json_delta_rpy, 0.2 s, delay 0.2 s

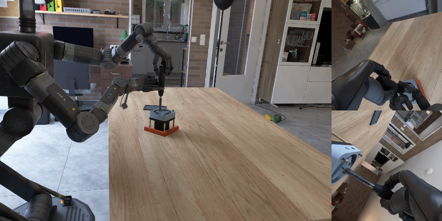R 602 19 231, 97 -26 -2, 26 97 3, 19, tips 15 30 124, 23 64 125, 7 65 124, -10 43 56, -22 42 51. L 598 17 302, 1 2 -100, -87 49 0, 26, tips 15 -25 124, 23 -65 125, 6 -67 125, -10 -43 56, -22 -42 51. Base. Camera 339 -1270 536, 21 93 -31, 98 -20 5

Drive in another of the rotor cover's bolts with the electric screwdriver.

{"right": {"position": {"x": -0.1, "y": 0.1, "z": -1.7}, "grip": 0.05}, "left": {"position": {"x": -0.1, "y": 0.4, "z": -0.7}, "grip": 0.12}}
